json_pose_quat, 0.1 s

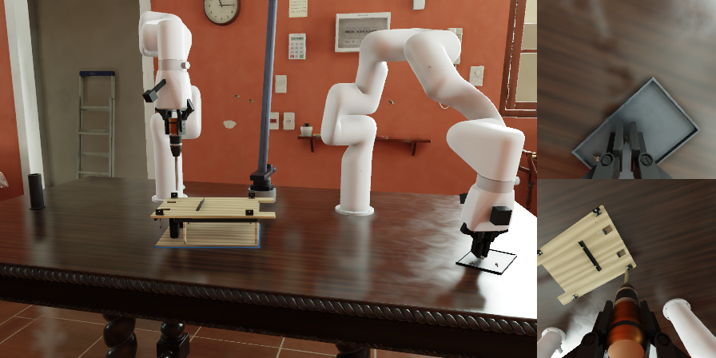R 344 -168 291, 1 1 -100, -28 -96 -1, 34. L 425 636 33, -16 -6 -98, -32 95 0, 8. Camera 1505 368 386, -96 -22 -19, -22 97 1
{"right": {"position": [0.344, -0.168, 0.291], "rotation": [0.007, -0.990, 0.141, -0.005], "gripper": 0.034}, "left": {"position": [0.425, 0.636, 0.033], "rotation": [0.086, 0.164, -0.983, 0.014], "gripper": 0.008}}

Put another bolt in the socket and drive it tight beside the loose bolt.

{"right": {"position": [0.344, -0.168, 0.292], "rotation": [0.006, -0.990, 0.141, -0.004], "gripper": 0.024}, "left": {"position": [0.424, 0.636, 0.028], "gripper": 0.009}}
